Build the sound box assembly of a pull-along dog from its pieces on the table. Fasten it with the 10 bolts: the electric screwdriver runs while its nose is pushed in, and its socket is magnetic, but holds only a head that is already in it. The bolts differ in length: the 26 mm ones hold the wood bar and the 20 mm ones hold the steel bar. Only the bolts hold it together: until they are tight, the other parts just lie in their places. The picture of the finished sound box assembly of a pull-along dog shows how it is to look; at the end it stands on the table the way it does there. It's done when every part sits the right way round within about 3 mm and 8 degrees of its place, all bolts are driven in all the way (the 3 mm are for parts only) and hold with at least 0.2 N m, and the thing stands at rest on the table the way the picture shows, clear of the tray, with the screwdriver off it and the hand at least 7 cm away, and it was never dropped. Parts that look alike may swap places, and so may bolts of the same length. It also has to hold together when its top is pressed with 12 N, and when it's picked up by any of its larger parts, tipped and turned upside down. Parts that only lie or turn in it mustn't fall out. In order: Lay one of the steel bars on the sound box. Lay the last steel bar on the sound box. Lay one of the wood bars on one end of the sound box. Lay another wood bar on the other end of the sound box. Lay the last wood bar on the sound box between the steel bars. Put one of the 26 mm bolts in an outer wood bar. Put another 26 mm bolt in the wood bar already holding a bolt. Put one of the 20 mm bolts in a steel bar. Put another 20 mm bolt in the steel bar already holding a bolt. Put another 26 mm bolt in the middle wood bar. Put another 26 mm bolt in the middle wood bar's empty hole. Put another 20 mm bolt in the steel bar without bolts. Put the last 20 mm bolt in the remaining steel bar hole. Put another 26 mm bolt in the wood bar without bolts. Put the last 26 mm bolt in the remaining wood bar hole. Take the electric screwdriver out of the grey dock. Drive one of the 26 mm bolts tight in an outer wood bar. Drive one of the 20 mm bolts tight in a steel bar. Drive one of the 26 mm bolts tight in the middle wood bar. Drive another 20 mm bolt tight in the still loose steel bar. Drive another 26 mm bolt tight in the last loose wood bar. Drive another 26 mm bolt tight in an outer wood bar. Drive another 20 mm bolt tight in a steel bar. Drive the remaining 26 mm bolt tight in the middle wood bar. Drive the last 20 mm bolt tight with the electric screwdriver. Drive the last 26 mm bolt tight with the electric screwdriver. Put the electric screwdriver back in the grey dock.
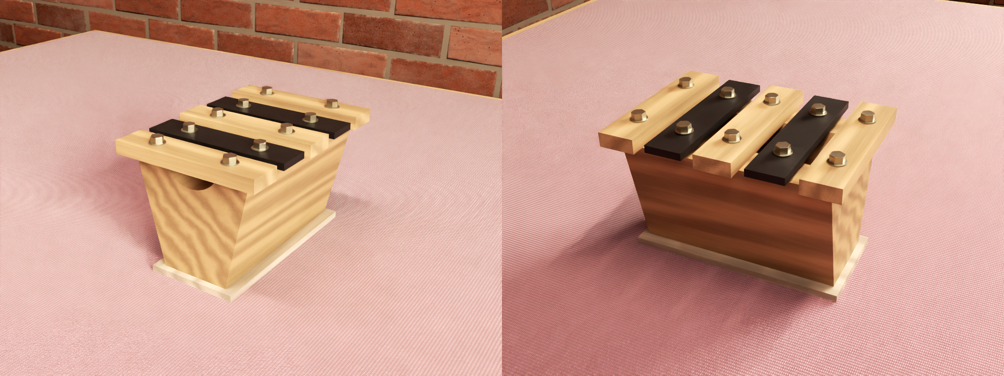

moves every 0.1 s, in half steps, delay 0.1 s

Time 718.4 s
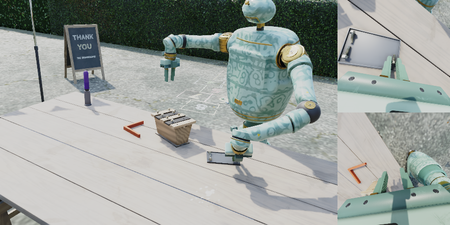C521 R498618662501600499577500564034e517568733 L580668538517578561598488487013e640600521

L489450510490504508500
L483438513485506514500
L474428520479510520500
L469424526475512523500e509478489
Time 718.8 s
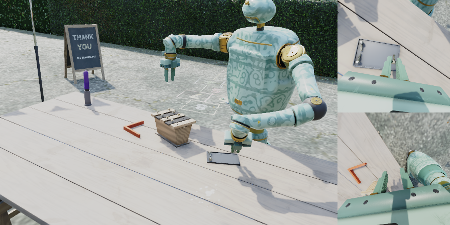C521 R498618662501600499577500564034e517568733 L576656541511585551599497484013e644594518

L462422529470514524500
L457418530469516526500
L453426533467516525500
L450440538468516523500
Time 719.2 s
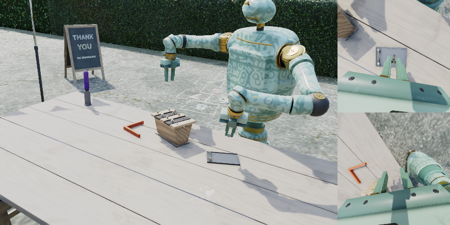C521 R498618662501600499577500564034e517569733 L567639547500596529596509472013e641590516

L446456545466516522500
L443470550466516522500
L436486558465516521500
L429494565463516520500e404522537
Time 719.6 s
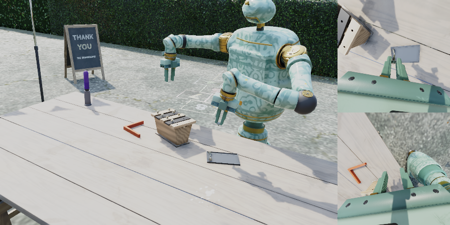C521 R498618662501600499577500564034e517569733 L556633556488599508591514460013e631590517

L424498567461516519500
L423498568461516519500
L424496567459516518500
L427494566460516516500
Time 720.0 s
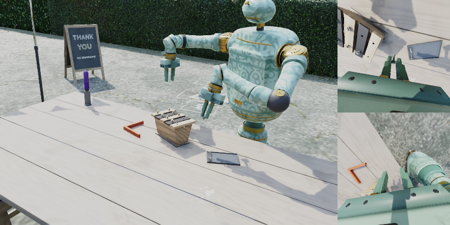C521 R498618662501600499577500564034e517568733 L538632571473594480582511444013e604593530

L428496564461516514500e412504578
L430500563462514513500
L442508556468512511500
L454514543473510510500
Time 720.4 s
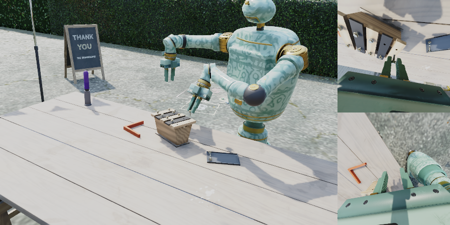C521 R498618662501600499577500564034e517568733 L523632584462583459576502435013e587593546

L473520526483506506500
L487522514490504501500
L497522505496502500500
L502516501
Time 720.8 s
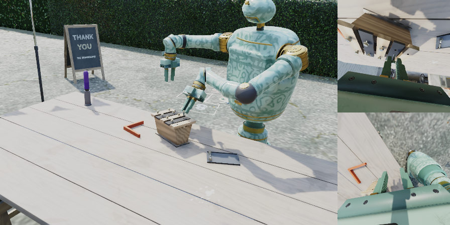C521 R498618662501600499577500564034e517568733 L519636588458578453573498432013e584595552

L503508499
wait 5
L500500500
hold
hold
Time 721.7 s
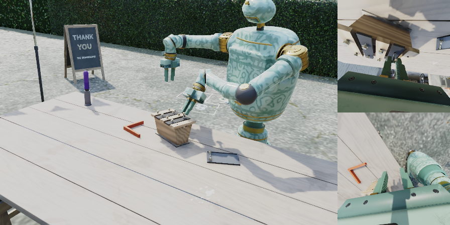C521 R498618662501600499577500564034e517568733 L519637588458578453573498432013e585596552

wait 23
L502500501
L502502501
L502506501
L503508499
L503506499
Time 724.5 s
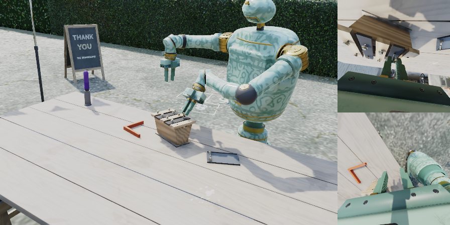C521 R498618662501600499577500564034e517568733 L520638588458578453573498432013e585596553

L503504499
L500502500
L500502500
L500502500
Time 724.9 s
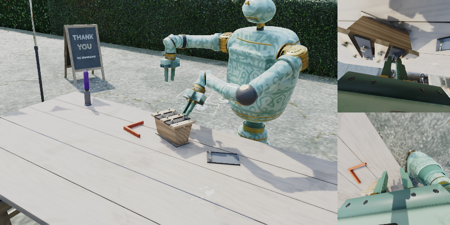C521 R498618662501600499577500564034e517568733 L520639588459578453573498432013e585597553

L502502501
L503502499
L503504499
L503506499
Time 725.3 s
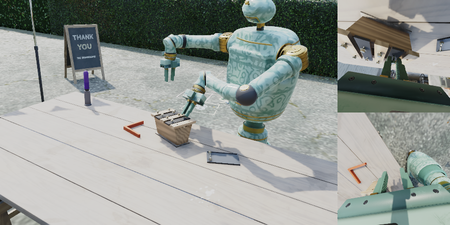C521 R498618662501600499577500564034e517568733 L520639588458578453573498432013e585597552

L503508499
L503506499
hold
hold
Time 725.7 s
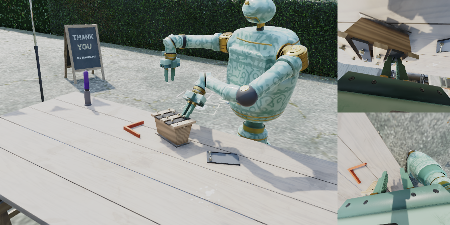C521 R498618662501600499577500564034e517568733 L520641588458578453573498432013e586598552

hold
hold
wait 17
L500498500500500500514
L500498500500500500506
